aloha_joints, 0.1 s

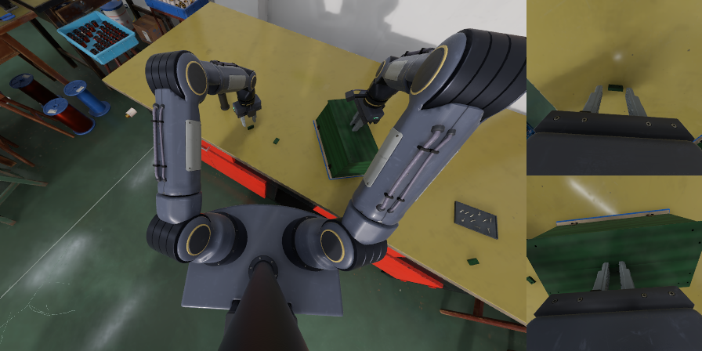R joints -14 35 -38 88 3 57 63, 499 -334 909, 0 1 -100, 99 15 0, 17. L joints -14 60 -6 71 -18 55 53, 582 97 808, 1 0 -100, 51 -86 0, 42. Torso joints 480. Base. Camera 32 2 1469, 39 2 -92, 5 -100 0
[-0.246, 1.049, -0.105, 1.234, -0.309, 0.953, 0.916, 0.38, -0.236, 0.617, -0.657, 1.534, 0.045, 0.989, 1.093, 0.16, 0.480, 0.000, 0.000, 0.000]

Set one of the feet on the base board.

[-0.244, 1.057, -0.106, 1.234, -0.310, 0.939, 0.916, 0.38, -0.233, 0.621, -0.655, 1.533, 0.047, 0.988, 1.093, 0.00, 0.480, 0.000, 0.000, 0.000]
